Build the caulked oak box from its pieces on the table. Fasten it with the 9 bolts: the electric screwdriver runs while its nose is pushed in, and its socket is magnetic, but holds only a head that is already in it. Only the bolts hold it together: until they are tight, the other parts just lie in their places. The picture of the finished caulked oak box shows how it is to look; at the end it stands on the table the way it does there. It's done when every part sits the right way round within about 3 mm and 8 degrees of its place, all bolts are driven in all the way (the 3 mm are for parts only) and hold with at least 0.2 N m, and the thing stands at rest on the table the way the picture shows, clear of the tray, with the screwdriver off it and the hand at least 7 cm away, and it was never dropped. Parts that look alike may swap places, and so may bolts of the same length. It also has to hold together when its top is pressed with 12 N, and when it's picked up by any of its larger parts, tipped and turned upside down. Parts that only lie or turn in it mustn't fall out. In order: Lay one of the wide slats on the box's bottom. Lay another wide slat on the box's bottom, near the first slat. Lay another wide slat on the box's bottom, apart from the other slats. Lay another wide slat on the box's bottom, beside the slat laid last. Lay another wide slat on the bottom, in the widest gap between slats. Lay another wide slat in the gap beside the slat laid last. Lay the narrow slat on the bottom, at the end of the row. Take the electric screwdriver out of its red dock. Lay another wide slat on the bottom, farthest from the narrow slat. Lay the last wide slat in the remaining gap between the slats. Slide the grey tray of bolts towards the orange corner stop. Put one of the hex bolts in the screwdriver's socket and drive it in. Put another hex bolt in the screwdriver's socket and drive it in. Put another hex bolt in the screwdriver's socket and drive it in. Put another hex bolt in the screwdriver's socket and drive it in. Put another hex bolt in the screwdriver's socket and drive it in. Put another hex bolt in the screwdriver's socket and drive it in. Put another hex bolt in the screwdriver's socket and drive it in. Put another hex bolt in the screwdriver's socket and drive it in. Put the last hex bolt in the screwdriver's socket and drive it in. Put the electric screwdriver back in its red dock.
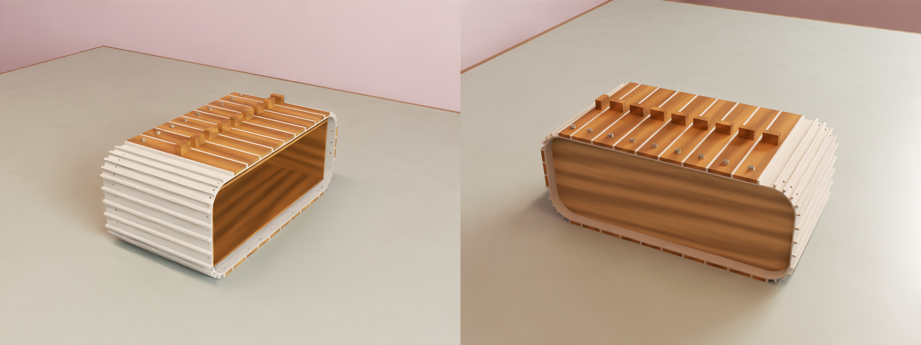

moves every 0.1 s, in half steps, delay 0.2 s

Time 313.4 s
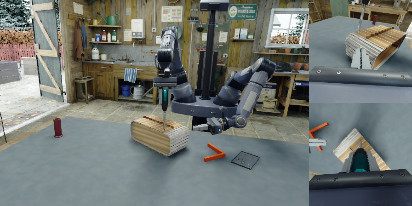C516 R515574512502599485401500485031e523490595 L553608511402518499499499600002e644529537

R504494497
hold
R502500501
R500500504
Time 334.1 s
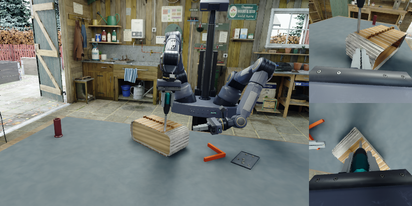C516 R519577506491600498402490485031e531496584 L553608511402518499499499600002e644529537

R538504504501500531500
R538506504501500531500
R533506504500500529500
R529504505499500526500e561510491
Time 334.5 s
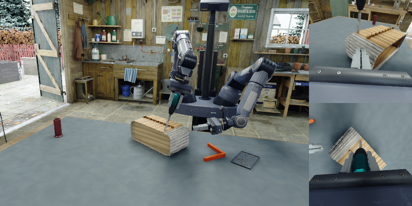C516 R526578507470595497406470485031e540495584 L553607511402518499499499600002e644529537

R518494504501500516500
R515480505
R525460503500502491500
R547446504500502476500
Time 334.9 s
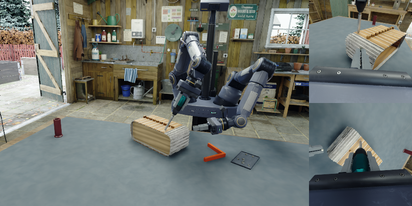C516 R531578507455589497412456485031e552496582 L553607511402518499499499600002e644529537

R565448508502500459500
R575458509500500447500
R576470507501500450500
R569482503501498461500
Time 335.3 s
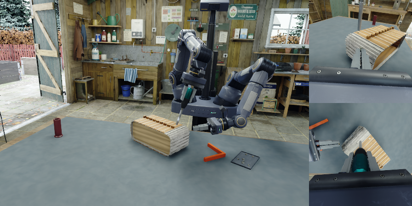C516 R542568508476597498404476486031e549493586 L553607511402518499499499600002e644529537

R544500501501498478500
R520510500500500491500
R505508503
R503500504
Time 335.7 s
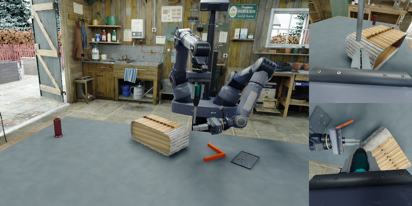C516 R554566508499600499401499485031e543493586 L553607511402518499498499600002e644529537

hold
hold
hold
hold
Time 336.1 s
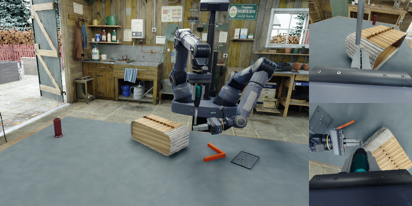C516 R554567508500600498401500485031e543493586 L553607511402518499499499600002e644529537

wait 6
L504494495489500499500
R499496502 L508488488476500500500
L506484487471500500500
R499498502 L503484493474500499500
L501486498483500499500
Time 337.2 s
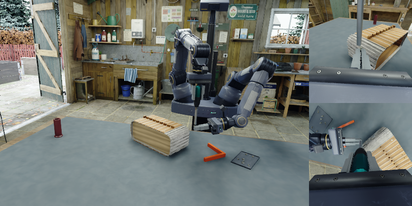C516 R554567508500600498401500485031e543493586 L554606509402518497498508600002e645529537

L499490502
L498492499
L499492497499500502500
L501494498501500503500
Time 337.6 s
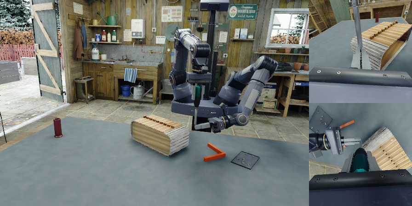C516 R554567508500600498401500485031e543493586 L554604508402519495499520598002e646527538

L501494498504500502500
R500500504502484501500 L502496501513500501500
R500500504502464501500 L500496504521500503500
R498500504502444501500 L499498506523498502500
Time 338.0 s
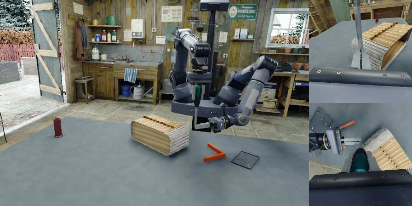C516 R554567508500600498401500485031e543493586 L554604507402519495499519598002e646527538

R498500504502426501500 L499498506523498502500
R498498504502416501500 L499498506515500500500
R500498504500414500500 L500498504506500501500
R498496504500412500500
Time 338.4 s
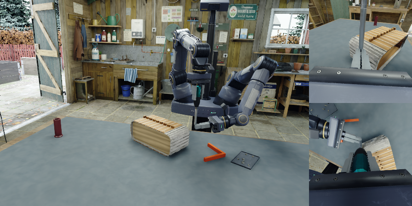C516 R554567508501600498414500448031e540493586 L554604508402518498498503600001e646527538

R499498502500412500500
R499498502500422500500
R501498503500438500500
R501496503499490502500
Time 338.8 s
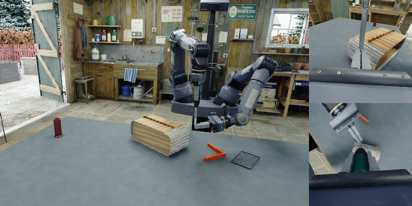C516 R555567508502600499463500407031e536495584 L554604508402518498498500600002e646527538

R501498503499548502500
R499496502500582500500
R499496502500594500500
R500496500499598502500
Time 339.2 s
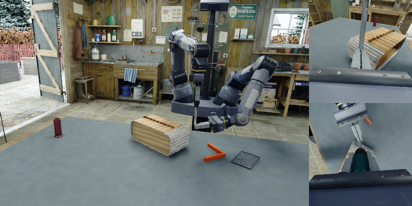C516 R555567508501600499472500404031e535495584 L554604508402518498498500600001e646527538

R502496501499596502500e530498501
R499496502500592500500
R499496502500586500500
R499496502499556502500
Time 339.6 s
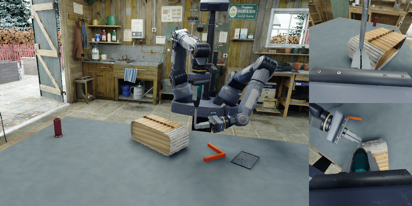C516 R554567508500600499416500446031e540494585 L554604508402518498498500600002e646527538

R499496502497522501500 L499496502
R499498502498504499500
L501496503
L501498503
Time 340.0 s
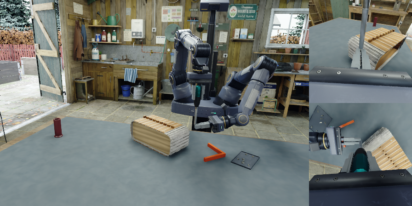C516 R554567508500600499401500485031e543493586 L554604508402518498498500600002e646527538

hold
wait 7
L499496502500502500514
L499498502500500500508
L499498502500500500500
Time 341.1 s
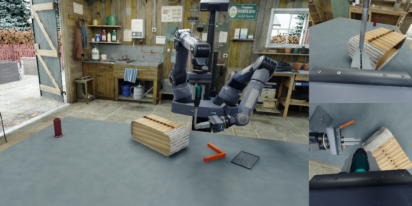C516 R554567508500600499401500485031e543493586 L554604508402518498498500600002e646527538

L501498503
hold
hold
hold
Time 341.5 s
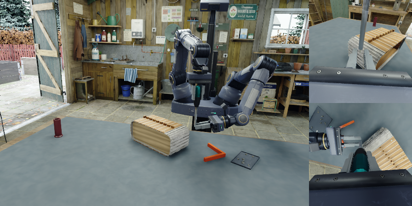C516 R554567508500600498401500485031e543493586 L554603508402518499499500600016e646527538

L504500502
L510502502
R493492506 L521502503
R481488507 L530500503
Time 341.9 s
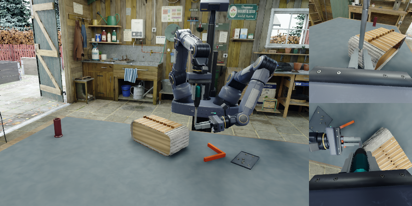C516 R554567508500600498401500485031e543493586 L555604508402518499499500600009e646527538

R457488511498502499500 L544502501500498491500e509480509
R432492514496502500500 L559512497500498476500
R409494520492500498500 L565520493502496457500
R397496523490500498500 L569530490504494440500
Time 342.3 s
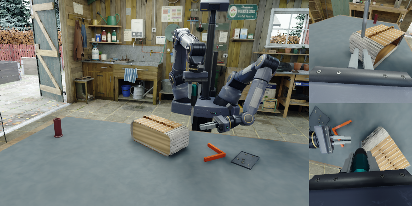C516 R548566509500600497401500486031e540492587 L563605508403523498498500600009e649525539

R392500523489500499500 L566532487505492432500
R393504521489500499500 L567534485507492428500
R403510519489500499500 L572534483508490426500
R422514516492500498500 L574532484507490428500
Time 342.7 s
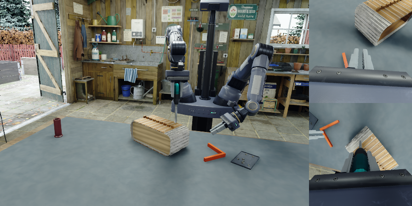C516 R526566513501599490401500486031e530489595 L578612505422562495493498600009e644511547

R448516513496500500500 L579532482509488429500
R470516508 L586534481511486430500e367524529
R489512504 L592536479512486437500
L598540475510486445500
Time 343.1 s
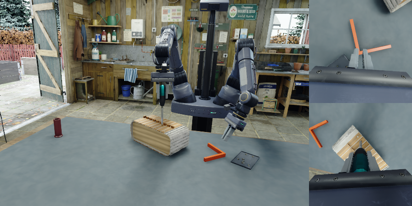C516 R511569516502599485401500486031e522488599 L594619501463593496483498599009e623504556

L591542476507488461500
L574544484506490478500
L551540491502492490500
L526530497
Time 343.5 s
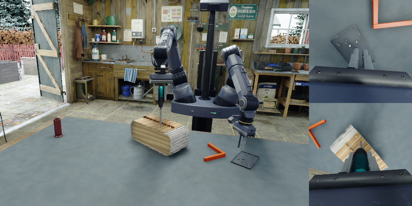C516 R510571516502599485401500486031e522489599 L614628496497600501473498596009e606515555

L511516501
hold
hold
hold
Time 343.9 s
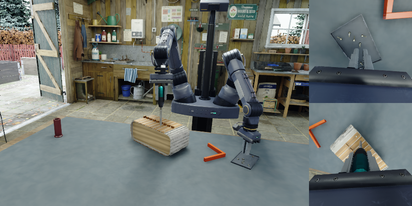C516 R510571516502599485401500486031e522489599 L619633495500600502471498596009e607520551

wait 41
R501500503 L502506501
R501504503 L503518499
R501506503 L503524499
R504506502 L502524501
R504504502 L500518500
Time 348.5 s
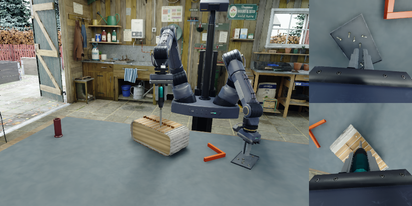C516 R510572516502599485401500486031e522489599 L619635495500600502471498596009e607521550

R501504503 L502514501
R501504503 L502510501
L502506501
R501500503 L499504502
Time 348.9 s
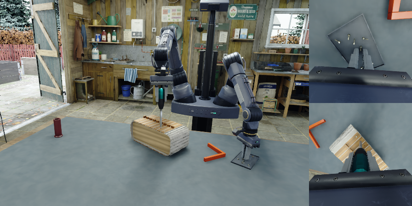C516 R510573516502599485401500486031e522489598 L619640495500600502471498596009e607524548

L501502503
R502498505 L501502503500500500490
R502498505
hold
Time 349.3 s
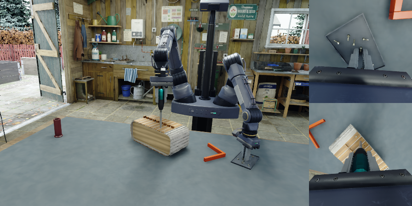C516 R510574516502599485401500486031e522489598 L619641495500600502471498596010e607525548

R500498504
hold
R501498503
R502498501
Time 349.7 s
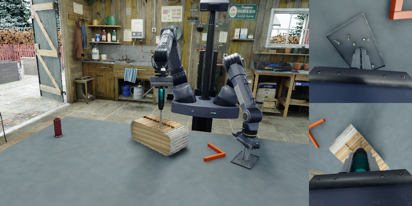C516 R510574516502599485401500486031e522489598 L619641495500600502471498596002e607525548

hold
R502498501
hold
hold
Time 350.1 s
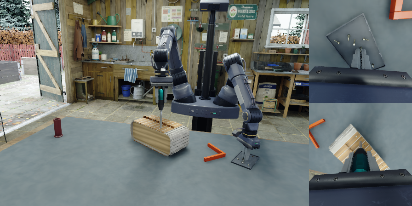C516 R510575516502599485401500486031e522489598 L619641495500600502471498596002e607525548

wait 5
R501496498502500501500 L501498503
R503496495504500500500 L501492503
R502496492508500502500 L502482501
R502498490510500502500 L500472500
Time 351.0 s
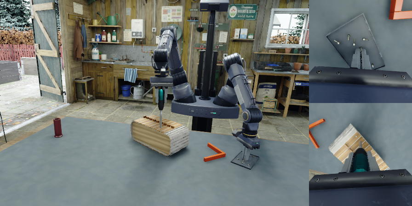C516 R510575516502599485401500486031e522489598 L619641495500600502471498596002e607525548

R503498488510500502500 L484460506497502507500
R503500488510500502500 L459448512494504517500
R504500491508500502500 L434448518492506532500
R503502493506500501500 L417454523489508548500
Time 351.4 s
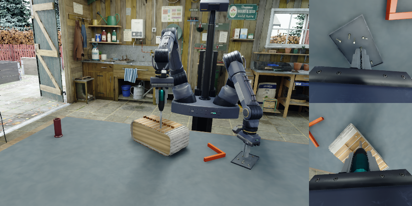C516 R510575513501600493401500486031e523492592 L618635495498600501471499596002e608521550

R502502496504500500500 L411462525486510558500
R502504501502500501500 L410466522487512562500e605478483
R502506501 L411468520488512563500
R501508503 L415468522490512564500
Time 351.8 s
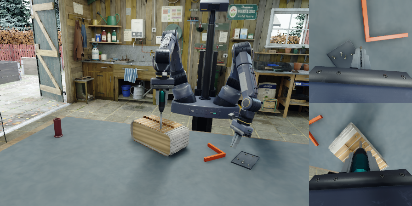C516 R511575511500600498401500486031e524495587 L601626499467594494478498597002e621508553

R499510502 L411466525489512566500
L409466526491512566500
L409466526492512565500
R499508502 L409464524494510561500
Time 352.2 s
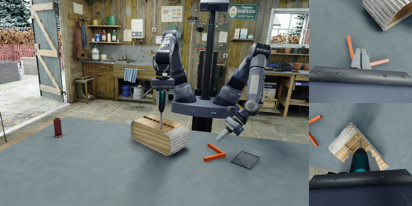C516 R511576511500600498401500486031e524495587 L581619504427568492488498599002e643512547

L417464523497508554500
L425466520497508545500
L446476512498504528500
L465486508499502513500
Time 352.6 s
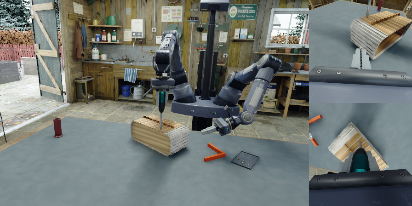C516 R511576511500600498401500486031e524496587 L562611509405531496496499600002e652527539

L484492506
L494496504
R501508503
hold
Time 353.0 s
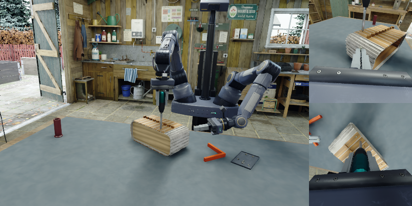C516 R511576511500600498401500486031e524496587 L553608511402518498498500600002e650532536

hold
hold
hold
hold
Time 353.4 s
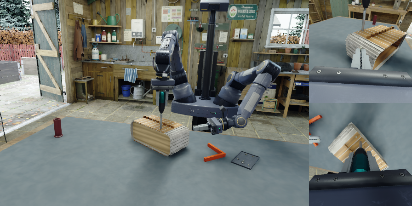C516 R511577511500600498401500486031e524496587 L553607511402518498498500600002e650532536

R501508503
hold
hold
hold
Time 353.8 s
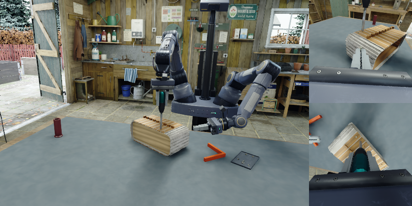C516 R511577511500600498401500486031e524496587 L553608511402518498498500600002e650532536

hold
R501508503
hold
R499508502
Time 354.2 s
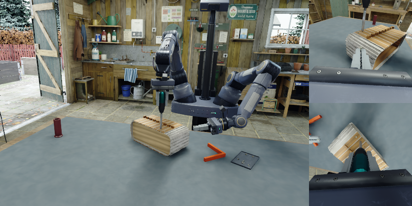C516 R511577511500600498401500486031e524496587 L553608511402518498498500600002e650532536

hold
hold
hold
hold
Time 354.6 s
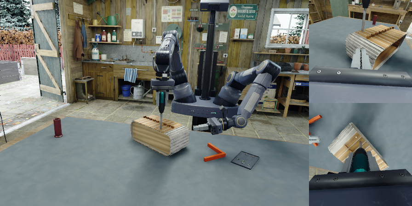C516 R511577511500600498401500486031e524496587 L553608511402518498498500600002e650532536

hold
hold
R501506503
hold
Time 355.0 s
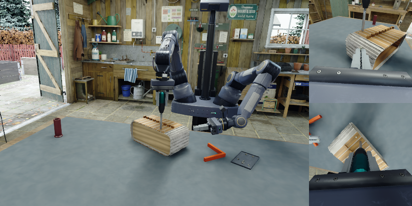C516 R511577511500600498401500485031e524496587 L553608511402518498498500600002e650532536

hold
hold
hold
hold
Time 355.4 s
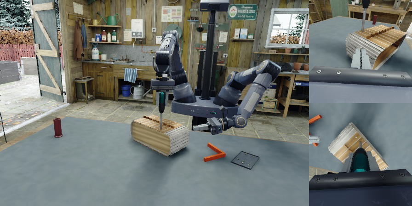C516 R511577511500600498401500485031e524496587 L553608511402518498498500600002e650532536

hold
hold
hold
hold
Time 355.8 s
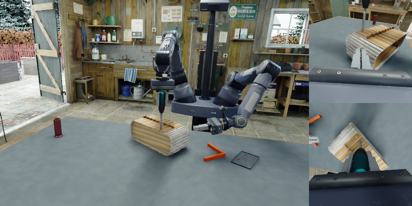C516 R511577511500600498401500485031e524496587 L553608511402518498498500600002e650532536

hold
hold
hold
hold
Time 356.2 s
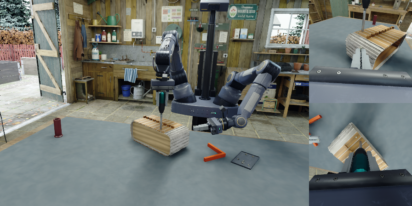C516 R511577511500600498401500485031e524496587 L553608511402518498498500600002e650532536

hold
hold
R501508503
hold
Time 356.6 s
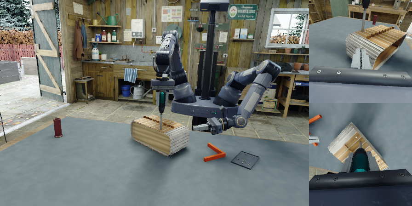C516 R511577511500600498401500485031e524496587 L553608511402518498498500600002e650532536

hold
hold
hold
hold
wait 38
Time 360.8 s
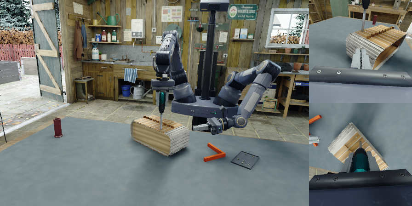C516 R511577511500600498401500486031e524496587 L553608511402518498498500600002e650532536

hold
R501504503
R501498503499500502500
R505494503499500506500e517496497
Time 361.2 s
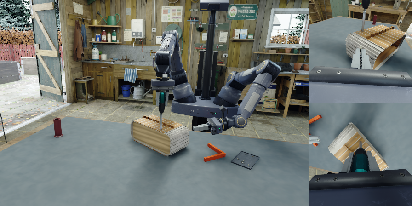C516 R511577511500600498401500486031e524496587 L553608511402518498498500600002e650532536

R517494501500500515500
R527498499502500525500
R534500498502500529500
R537504497502500529500
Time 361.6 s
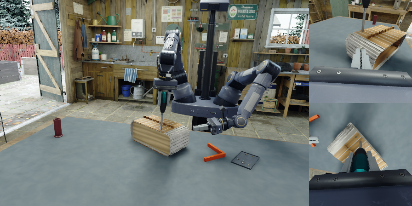C516 R513577511492600499401492485031e528495587 L553608510402518498498500600002e650532536

R536506499502500529500
R536508499502500529500
R534508498502500529500
R529502500501500522500
